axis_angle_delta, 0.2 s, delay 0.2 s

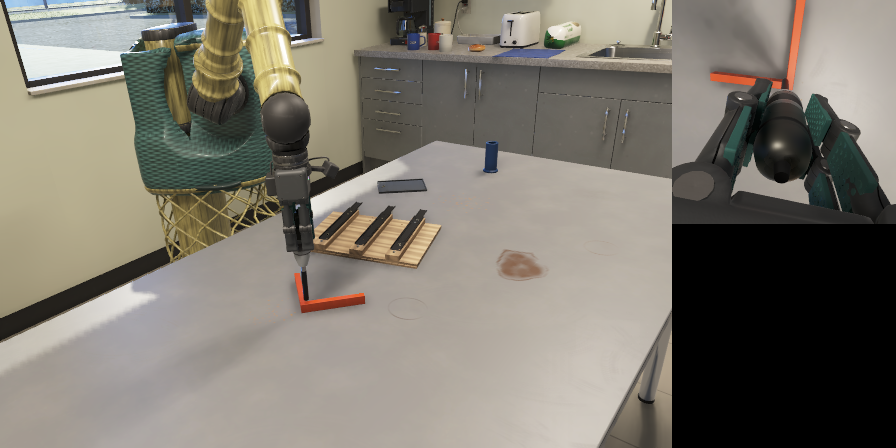R 448 -839 925, 2 2 -100, 14 -99 -2, 33. Base. Camera 678 -1735 1374, -16 89 -42, 99 15 -6

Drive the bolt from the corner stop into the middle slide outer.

position: 0.0 0.0 0.0; rotation: 0.00 0.00 1.00 14.7; gripper: 2.3
base: 0.0 0.0 0.0
